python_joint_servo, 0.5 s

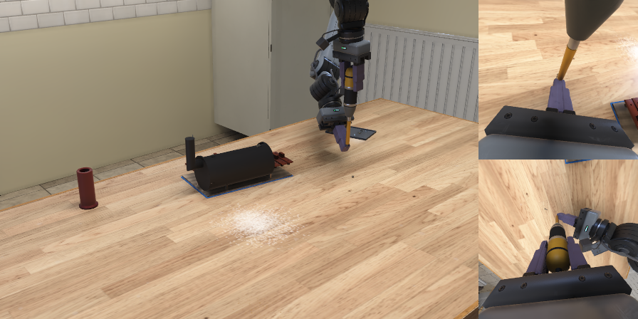R joints 72 10 -102 73 -64 -10 67, 480 4 257, 1 12 -99, -100 10 0, 36. L joints 29 14 -101 58 28 -24 -115, 465 8 72, 72 -33 -61, -41 -91 0, 0. Torso joints 666. Base. Camera 1437 -1178 647, -72 59 -38, 64 77 -1
right.servo_j([1.256, 0.167, -1.775, 1.278, -1.122, -0.177, 1.178])
right.gripper.move(0.036)
left.servo_j([0.501, 0.246, -1.759, 1.006, 0.490, -0.420, -2.011])
left.gripper.move(0.000)
torso.move(0.666)
base.move(0.000, 0.000, 0.000)

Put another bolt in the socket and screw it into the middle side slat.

right.servo_j([1.297, 0.144, -1.838, 1.263, -1.099, -0.103, 0.952])
right.gripper.move(0.000)
left.servo_j([0.501, 0.248, -1.760, 1.009, 0.494, -0.420, -2.013])
